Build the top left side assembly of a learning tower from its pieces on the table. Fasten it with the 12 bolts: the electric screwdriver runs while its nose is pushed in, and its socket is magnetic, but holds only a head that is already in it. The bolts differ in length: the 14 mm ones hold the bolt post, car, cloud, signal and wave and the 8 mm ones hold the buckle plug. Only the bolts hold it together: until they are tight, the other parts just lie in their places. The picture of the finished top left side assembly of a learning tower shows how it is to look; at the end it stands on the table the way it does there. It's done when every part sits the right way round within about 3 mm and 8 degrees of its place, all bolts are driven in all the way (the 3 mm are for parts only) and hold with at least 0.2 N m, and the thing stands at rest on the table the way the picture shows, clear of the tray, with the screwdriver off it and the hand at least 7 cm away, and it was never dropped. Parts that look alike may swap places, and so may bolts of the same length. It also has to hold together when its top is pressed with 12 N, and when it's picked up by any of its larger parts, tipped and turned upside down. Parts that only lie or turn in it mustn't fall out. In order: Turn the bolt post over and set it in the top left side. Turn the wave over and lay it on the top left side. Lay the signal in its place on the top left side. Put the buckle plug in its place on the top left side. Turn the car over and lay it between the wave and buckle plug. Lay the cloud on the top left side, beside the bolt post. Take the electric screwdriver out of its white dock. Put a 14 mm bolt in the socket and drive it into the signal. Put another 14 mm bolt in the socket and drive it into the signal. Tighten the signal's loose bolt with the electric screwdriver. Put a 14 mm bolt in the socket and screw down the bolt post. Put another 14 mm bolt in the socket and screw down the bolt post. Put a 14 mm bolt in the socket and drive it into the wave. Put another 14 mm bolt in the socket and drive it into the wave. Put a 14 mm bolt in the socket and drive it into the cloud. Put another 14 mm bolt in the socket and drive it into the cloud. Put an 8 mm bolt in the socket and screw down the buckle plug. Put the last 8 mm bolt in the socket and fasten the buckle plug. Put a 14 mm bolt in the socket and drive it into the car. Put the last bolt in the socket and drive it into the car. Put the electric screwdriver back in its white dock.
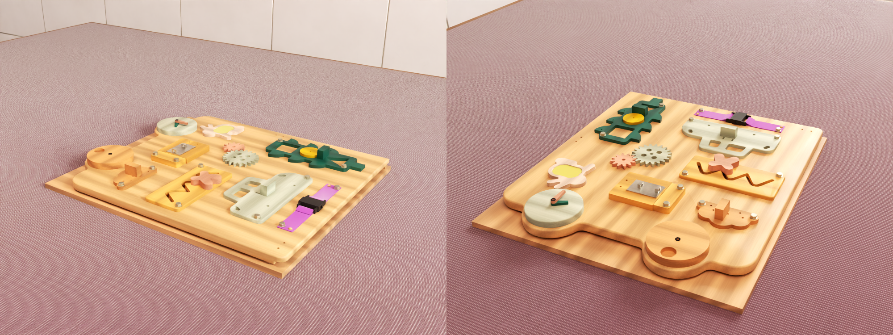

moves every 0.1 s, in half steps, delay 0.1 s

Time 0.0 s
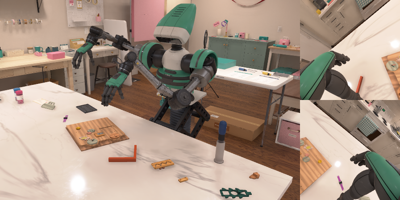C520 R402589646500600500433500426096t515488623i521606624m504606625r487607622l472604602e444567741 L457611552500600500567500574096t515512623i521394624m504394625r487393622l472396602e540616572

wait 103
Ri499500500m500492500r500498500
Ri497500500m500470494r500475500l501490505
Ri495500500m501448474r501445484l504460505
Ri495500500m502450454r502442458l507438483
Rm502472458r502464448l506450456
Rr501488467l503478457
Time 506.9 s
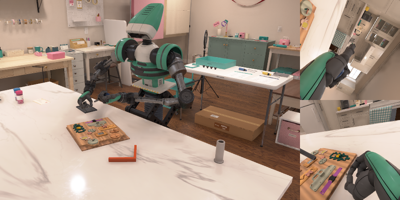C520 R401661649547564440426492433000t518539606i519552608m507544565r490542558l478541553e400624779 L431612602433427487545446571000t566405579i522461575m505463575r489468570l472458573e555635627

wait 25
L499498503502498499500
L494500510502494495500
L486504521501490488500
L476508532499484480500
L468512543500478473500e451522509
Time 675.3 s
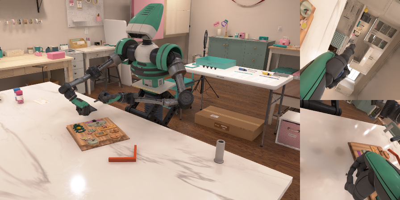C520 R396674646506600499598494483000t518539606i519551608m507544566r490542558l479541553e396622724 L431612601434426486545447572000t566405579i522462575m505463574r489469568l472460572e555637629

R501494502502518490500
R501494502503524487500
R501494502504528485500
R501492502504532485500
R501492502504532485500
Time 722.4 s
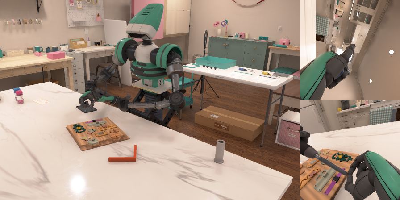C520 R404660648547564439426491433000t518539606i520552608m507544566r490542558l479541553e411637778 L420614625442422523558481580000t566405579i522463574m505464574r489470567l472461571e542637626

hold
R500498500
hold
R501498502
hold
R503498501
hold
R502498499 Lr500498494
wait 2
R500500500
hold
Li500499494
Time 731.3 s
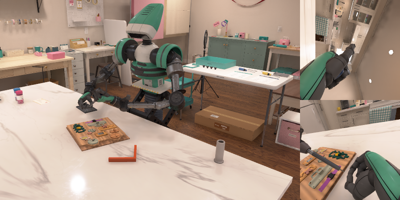C520 R401663651547564439426491433000t518540606i519550607m507544566r490542559l478541553e410634781 L420614625442422523557481580000t566405579i522463574m505464574r489470567l472461571e542637626

Rt500496501i499508501m500500504r500499506l500498505
Rt500496501
Rt500498500m500500502r500501503l500499504
Rr500500502
Rm500500502
Rt500498500i500502500m500500502
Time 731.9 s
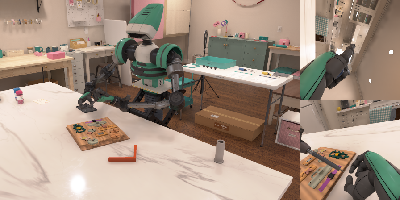C520 R401663651547564439426491433000t518536606i518558608m507544571r490540566l478539560e410634781 L420614625442422523557481580000t566405579i522463574m505464574r489470567l472461571e542637626

Rt500498500m500500502
L502496499
L504492496
L510484488499498498500
L517478480497494495500
R496500506 L521476470494488487500
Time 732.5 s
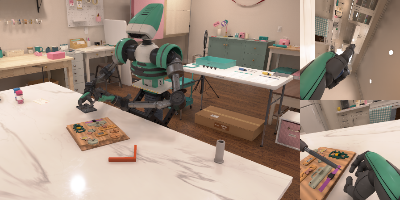C520 R401663651547564439426491433003t518534606i518560608m507544574r490540566l478539560e410634781 L422612623441422523556481580000t566405579i522463574m505464574r489470567l472461571e543636625

R488504517 L522476463489480478500
R482508522501498502500 L520478459486474471500
R479510521501494506500 L516482456484470468500e533478490
R487504497501488515500 L512486456483468466500
R505498460502480526500 L508488454483468466500
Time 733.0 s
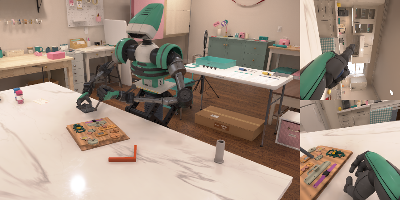C520 R397665654546567442430488430003t518534606i518560608m507544574r490540566l478539560e406628783 L426607610418444514529481594000t566405579i522463574m505464574r489470567l472461571e554630623

R523490429503474532500 L505494451485468465500
R532486411502472535500 L501498448485468465500
R535484404503470537500 L497502445483468466500
R536484402503470538500 L498508443482468464500
R536484402503470538500 L496512442485468465500
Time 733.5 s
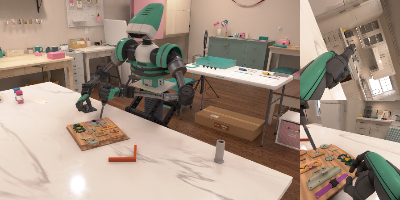C520 R404663634538580453455472415003t518534606i518560608m507544574r490540566l478539560e402634765 L426609597404471496499490600000t566405579i522463574m505464574r489470567l472461571e554626619

R538484401502470539500 L496516442487470469500e475488486
R539484403501470538500 L495524453488476475500
R539484403503470537500 L497534470491484482500
R538486405503472537500 L499534485496490488500
R536486411500472536500 L501526493
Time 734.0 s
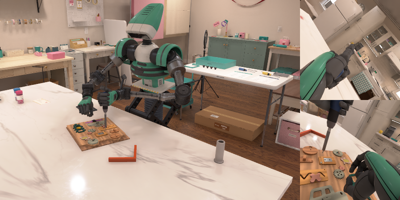C520 R414660608519591463492464407003t518534606i518560608m507544574r490540566l478539560e400632735 L425617584403492477477504597000t566405579i522463574m505464574r489470567l472461571e549624616

R531488427502476530500 L501514497
R522490449502484521500 L501504502
R511494472499492512500e505482469
R505498491
hold
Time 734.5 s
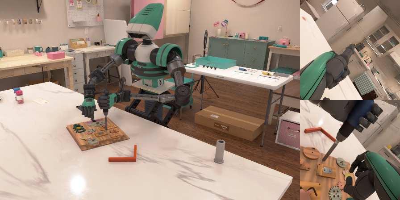C520 R420658593506594466515465407003t518534606i518560608m507544574r490540566l478539560e403625716 L426619583403493476476504597000t566405579i522463574m505464574r489470567l472461571e548625617

R503500501500500500500
hold
hold
hold
hold
hold
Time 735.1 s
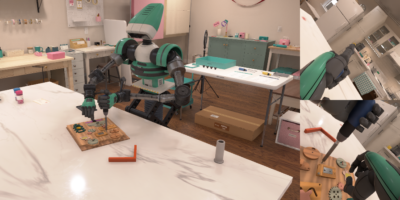C520 R420658593506594466515465407003t518534606i518560608m507544574r490540566l478539560e403625716 L426619583403493476476504597000t566405579i522463574m505464574r489470567l472461571e548625617

hold
hold
hold
hold
hold
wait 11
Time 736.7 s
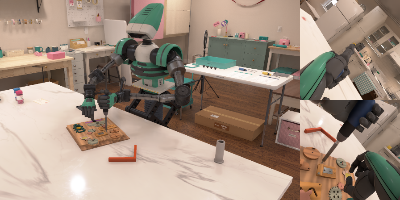C520 R420658593506594466515465407003t518534606i518560608m507544574r490540566l478539560e403625716 L426619583403493476476504597000t566405579i522463574m505464574r489470567l472461571e548625617

hold
hold
hold
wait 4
L500500500
L501504502
